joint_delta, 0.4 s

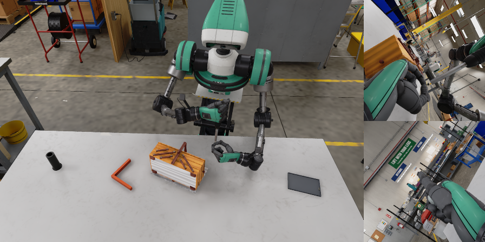R joints 54 16 -33 96 126 -57 32, 436 83 399, -73 66 21, 69 72 13, 0, tips 68 94 80, 21 33 68, 5 30 60, -11 27 55, -27 34 66. L joints 27 12 -8 81 115 -81 11, 477 41 165, -56 -79 23, -82 57 -4, 0, tips 18 -41 106, 19 -53 107, 6 -45 63, -10 -43 56, -22 -42 51. Torso joints 204. Base. Camera 1273 101 1053, -70 -19 -69, -26 97 -1

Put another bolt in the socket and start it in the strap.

R502501500500499499500500t497501500i500501496m500502499r500501497l500501497 L500505494502510505498500t500495497i500505498m500501501r500500500l500500500 B500500500
